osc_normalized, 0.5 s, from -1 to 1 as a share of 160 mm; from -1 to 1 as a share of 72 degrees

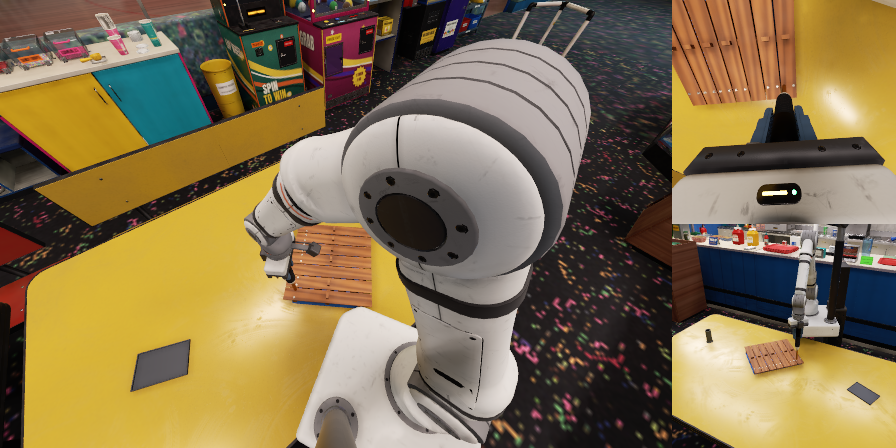R 174 398 204, 0 0 -100, -95 -31 0, 29. Base. Head 22 55. Camera -10 177 785, 53 22 -82, 38 -92 0

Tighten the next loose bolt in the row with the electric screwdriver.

[0.000, -0.001, -0.041, 0.000, 0.000, 0.000, 1.00, 0.000, 0.000, 0.000, 0.000, 0.000]
